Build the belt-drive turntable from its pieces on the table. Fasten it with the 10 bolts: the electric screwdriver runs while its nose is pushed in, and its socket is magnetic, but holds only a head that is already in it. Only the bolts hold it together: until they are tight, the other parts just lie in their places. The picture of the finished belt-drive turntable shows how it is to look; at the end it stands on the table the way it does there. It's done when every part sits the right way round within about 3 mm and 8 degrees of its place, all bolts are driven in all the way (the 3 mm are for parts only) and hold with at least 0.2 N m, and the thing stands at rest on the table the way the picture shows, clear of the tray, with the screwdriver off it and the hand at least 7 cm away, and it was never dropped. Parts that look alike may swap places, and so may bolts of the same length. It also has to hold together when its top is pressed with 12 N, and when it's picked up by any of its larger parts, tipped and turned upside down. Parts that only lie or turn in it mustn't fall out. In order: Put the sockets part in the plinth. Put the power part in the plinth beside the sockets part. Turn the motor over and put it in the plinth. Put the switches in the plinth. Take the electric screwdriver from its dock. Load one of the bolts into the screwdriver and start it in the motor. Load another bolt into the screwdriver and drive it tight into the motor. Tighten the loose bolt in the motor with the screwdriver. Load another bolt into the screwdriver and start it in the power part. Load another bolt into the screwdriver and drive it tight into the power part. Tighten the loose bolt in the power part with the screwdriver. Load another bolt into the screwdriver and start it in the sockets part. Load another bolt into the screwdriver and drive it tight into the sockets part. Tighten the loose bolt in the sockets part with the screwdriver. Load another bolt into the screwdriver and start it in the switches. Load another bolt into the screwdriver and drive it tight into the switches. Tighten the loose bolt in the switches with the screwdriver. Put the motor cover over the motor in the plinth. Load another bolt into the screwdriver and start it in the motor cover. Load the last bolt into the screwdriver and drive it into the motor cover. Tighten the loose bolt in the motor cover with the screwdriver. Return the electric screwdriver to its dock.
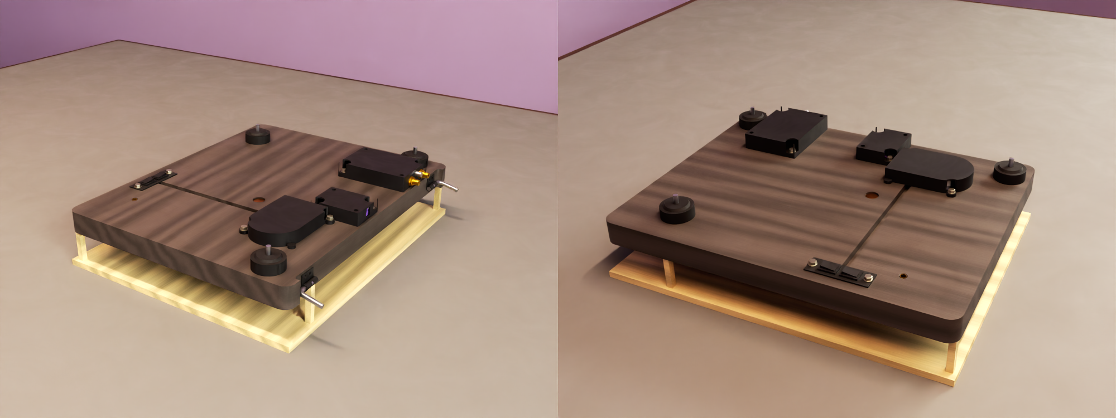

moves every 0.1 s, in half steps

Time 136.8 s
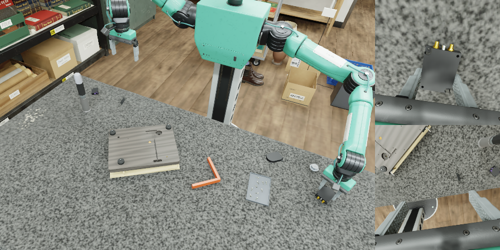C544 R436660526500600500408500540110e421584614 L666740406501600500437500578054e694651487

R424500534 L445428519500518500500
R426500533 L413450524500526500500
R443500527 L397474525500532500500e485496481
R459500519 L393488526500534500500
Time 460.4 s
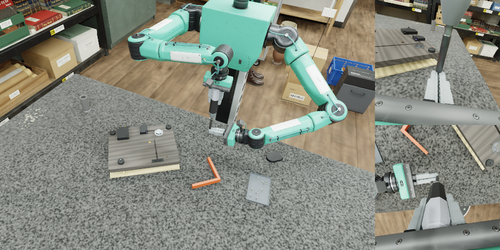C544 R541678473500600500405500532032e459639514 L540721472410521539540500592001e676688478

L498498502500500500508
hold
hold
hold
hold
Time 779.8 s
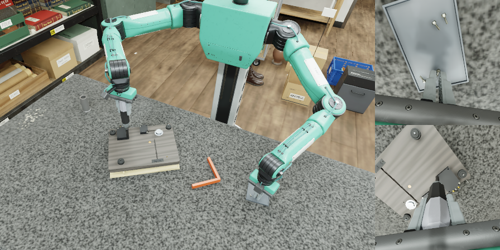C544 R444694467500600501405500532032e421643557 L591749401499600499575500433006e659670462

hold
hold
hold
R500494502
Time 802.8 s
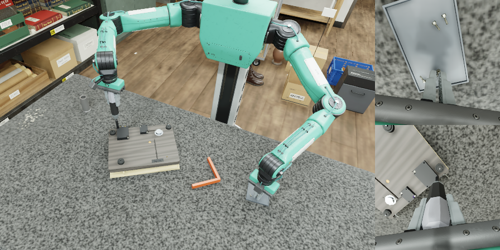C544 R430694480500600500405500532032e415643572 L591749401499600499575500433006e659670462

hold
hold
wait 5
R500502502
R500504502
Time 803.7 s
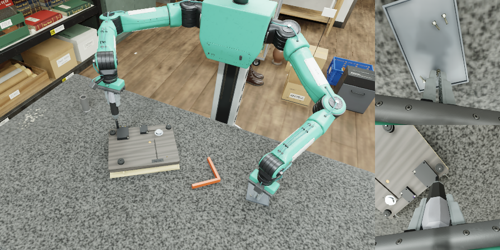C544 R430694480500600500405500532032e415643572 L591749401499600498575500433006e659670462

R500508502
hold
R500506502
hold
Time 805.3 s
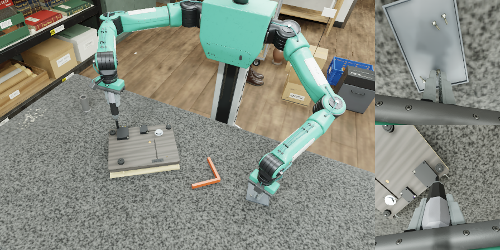C544 R430694480500600500405500532032e415643572 L591749401499600498575500433006e659670462

hold
hold
hold
hold
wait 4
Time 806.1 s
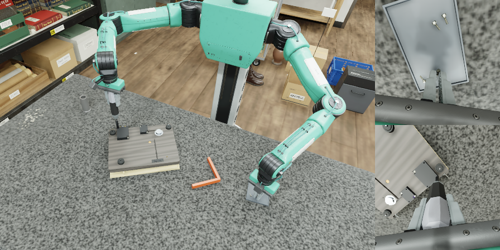C544 R430694480500600500405500532032e415643572 L591749401499600498575500433006e659670462

hold
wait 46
L500498502500500502494
hold
hold
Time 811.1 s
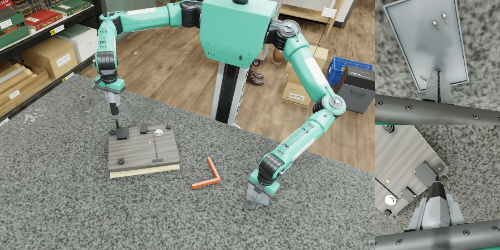C544 R430694480500600500405500532032e415643572 L590749401498600499575501433001e659670462

hold
R503488503
R503474503
R509456502 L500490502
R520446499e503478485 L501476504
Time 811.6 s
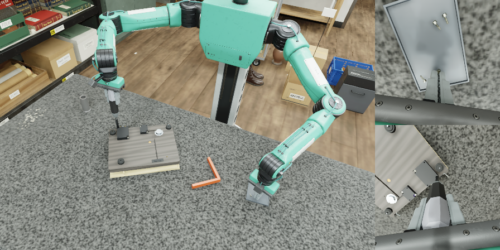C544 R430690480501600500405500532032e415642572 L590748401498600499575500433001e659670462

R545458498 L499456506500496502500
R578474499 L495436513501492506500
R602488495 L484438530507478513500
R611490493e516500453 L468460557516460525500
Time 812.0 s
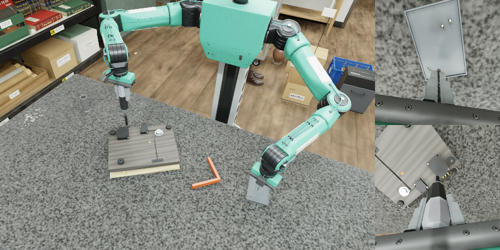C544 R445685479500600500405500532032e417640568 L589737404494600500579505439001e664666463

R611490493 L455482574526448533500
R612488495 L450490577531444536500
R612490497e524500441 L450490577534444533500
R614488497 L448488579536446531500e528528524
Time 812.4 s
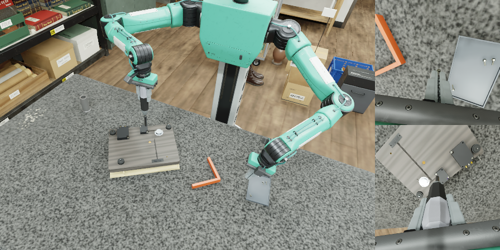C544 R468684478500600500405500532032e421639557 L578734419468594512591534477001e671671468

R614488495 L451488581542448530500
R615484490 L450484579544450529500
R615492492 L450490579549452528500
R615490490 L451486575551454525500
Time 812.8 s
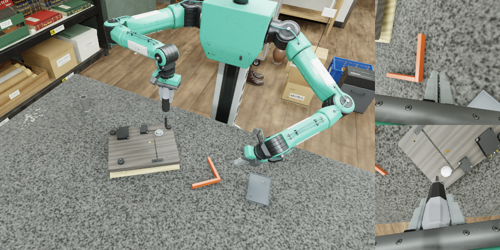C544 R492682476500600500405500532032e429639543 L568732435444580523583551524001e676676474

R613490493 L454486576554458523500
R612488495 L454486578556460522500e512530526
R612486497 L454486578558464522500
R612488495 L456488578562468519500
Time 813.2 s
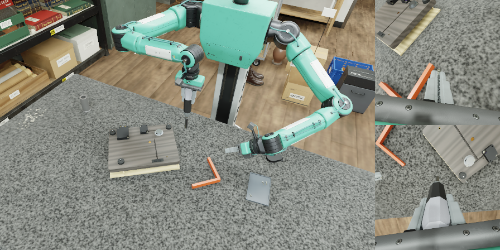C544 R513681475500600500405500532032e441639528 L559730449427561531564546561001e679682479

R603488495e570490439 L456486578564472518500
R589490494 L456482576564476518500e495546532
R567492497e551492462 L459482571559480515500
R547496500 L463488562550486511500
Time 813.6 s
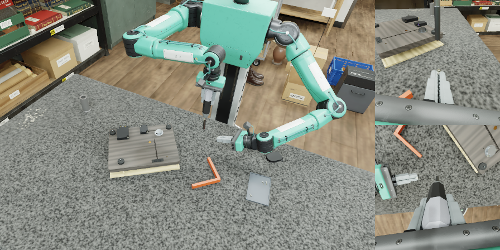C544 R535680473500600501405500532032e454638517 L549727466413532538544514589001e679691486

R531486499 L467486544535492509500
R521492503 L471494533519496504500
R513492505 L476494520509498502500
R507494505 L482494512
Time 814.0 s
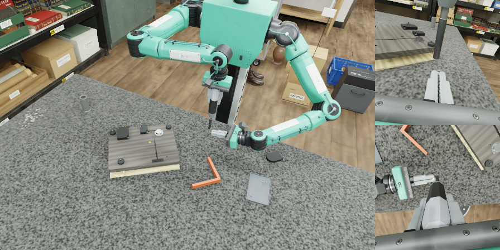C544 R540678473500600500405500532032e458636514 L543725473410521539539500592001e676695489

R505496503 L488496509
L491496504
L495498503
L497498503
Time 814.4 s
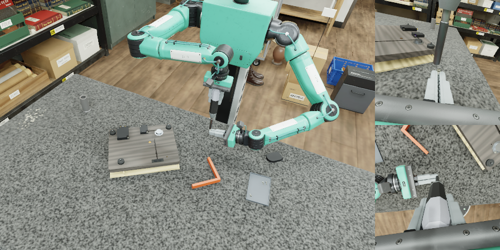C544 R541678473500600500405500532032e459637514 L541725474410521539539500592001e675696488

hold
hold
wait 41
L498494498
L497490495
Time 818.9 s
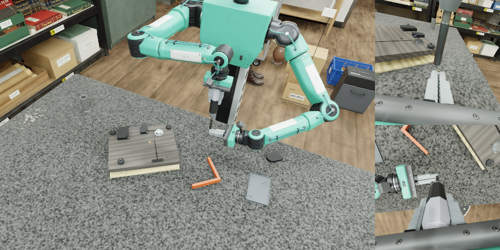C544 R541678473500600500405500532032e459637514 L541725474410521539539500592001e675696488

L496488493
L497488497
L498488500
L498488502
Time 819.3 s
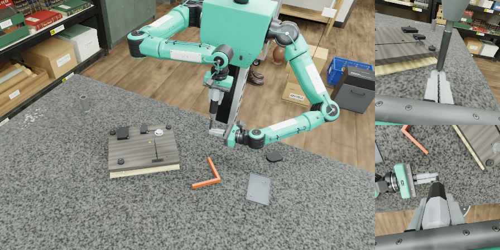C544 R541678473500600500405500532032e459637514 L540722472410521539539500592001e674695487

L498488502
L498488502
L497486503
L495484503
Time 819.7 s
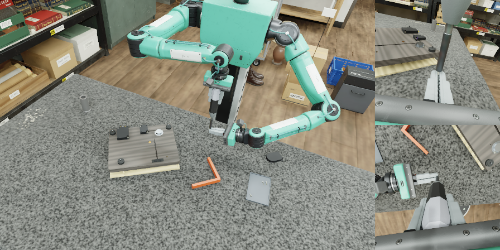C544 R541678473500600500405500532032e459636514 L540721472410522538539500592001e675694486

R499500504 L495484505
hold
L501496504
L502502502
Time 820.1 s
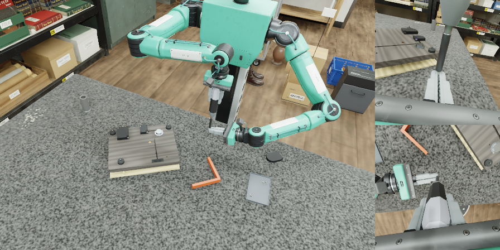C544 R541677473499600500405499532032e459636514 L540720472410522538539500592001e675694486

L502504502
hold
hold
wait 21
L498492502
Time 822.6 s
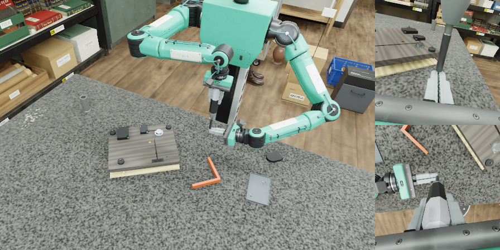C544 R541678473500600500405500532032e459636514 L540721472410521539539500592001e675695487

L497488503
L495484503
L495484505
hold
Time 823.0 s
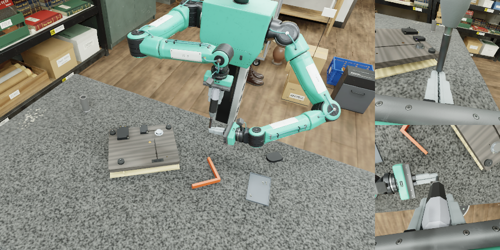C544 R541677473499600501405499532032e459636514 L540720472410522538539500592001e675694486

L498494502
L500502502
L502508502
hold
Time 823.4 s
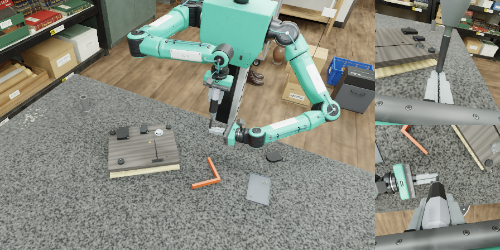C544 R541678473500600500405500532032e459636514 L540720472410521539540500592001e675695486

L500500502
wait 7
L498498502
hold
hold
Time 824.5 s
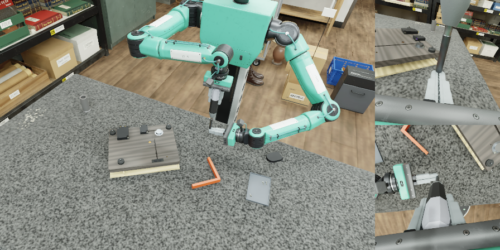C544 R541678473500600500405500532032e459636514 L540721472410521539540500592001e675695487

R501496504500500500500
hold
hold
R498496502
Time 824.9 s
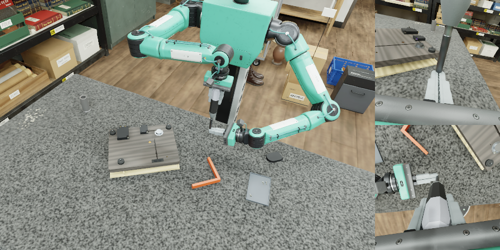C544 R541678473499600500405500532032e459636514 L540721472410521539540500592001e675695487

hold
hold
hold
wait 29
L498500502500500500514
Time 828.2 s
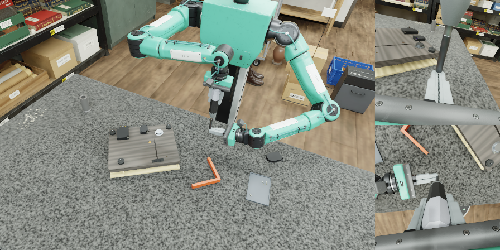C544 R541678473500600500405500532032e459636514 L540721472410521539539500592001e675695487

L498500502500500500509
hold
hold
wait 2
L506496501
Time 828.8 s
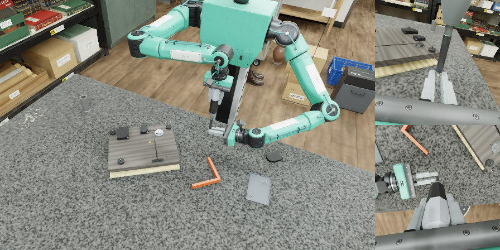C544 R541678473500600500405500532032e459636514 L540721472410521539540500592009e674695487

L521496493
L541498482499500494500
L560502468496498484500
R494498499 L573510451495498468505
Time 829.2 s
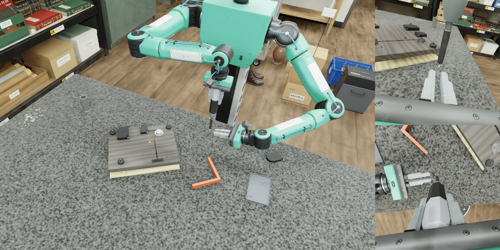C544 R541678473500600500405500532032e459636514 L548721468411526538539499592009e680690487

R480500492 L578520437491496451500
R461502480 L580528427489494441500
R441502466 L583530424488492437500
R426504455 L586530425488490437500
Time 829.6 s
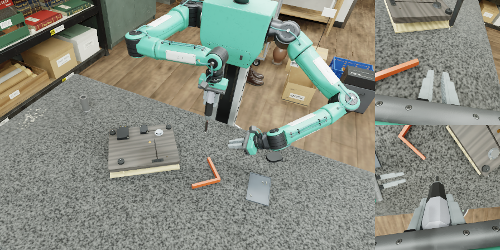C544 R534679468500600500405500532032e456637516 L565727453427560532533491594014e685674480

R417504449 L588528425486488438500
R414506446 L587526423484488438504e491454467
R415506441e481498515 L589522420482486438500
R417506443 L591522420480486439500
